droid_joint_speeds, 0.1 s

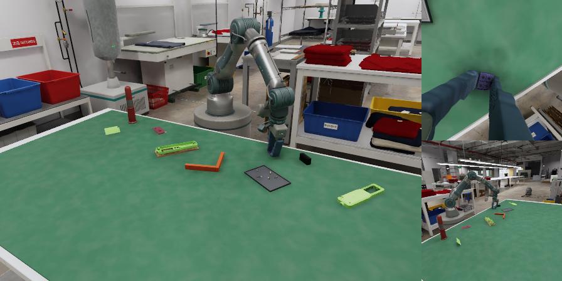R joints -52 39 91 3 63 -81, 359 438 15, -17 -15 -97, -73 -65 23, 28. Torso joints 14. Base. Camera 1442 803 588, -77 -47 -43, -52 86 -2

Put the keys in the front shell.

[0.00, 0.02, 0.00, 0.00, -0.02, 0.00, 0.69, 0.000, 0.000, 0.000, 0.00]
